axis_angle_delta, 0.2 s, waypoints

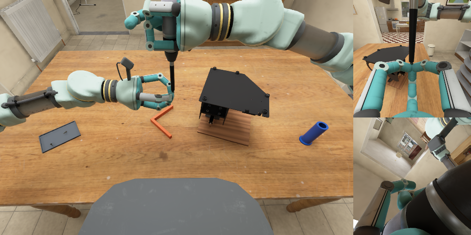R 426 85 477, 0 100 -1, -99 -1 -15, 2, tips 0 0 136, -5 -3 83, 14 -16 80. L 440 3 289, 1 -99 -10, -87 -6 50, 0, tips 0 8 132, 6 -4 132, -6 -3 132. Base. Camera 103 0 602, 63 -1 -77, -1 -100 0

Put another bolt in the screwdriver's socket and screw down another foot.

right position: 0.0 0.1 -0.4; rotation: -0.85 -0.01 -0.53 0.4; gripper: 0.4; thumb: 0.0 0.0 0.0; index: 1.3 2.1 -6.0; middle: -3.5 1.8 -6.0
left position: 0.0 0.0 0.0; thumb: 0.0 -0.3 -0.3; index: -0.4 0.3 -0.3; middle: 0.4 0.2 -0.3
base: 0.0 0.0 0.1
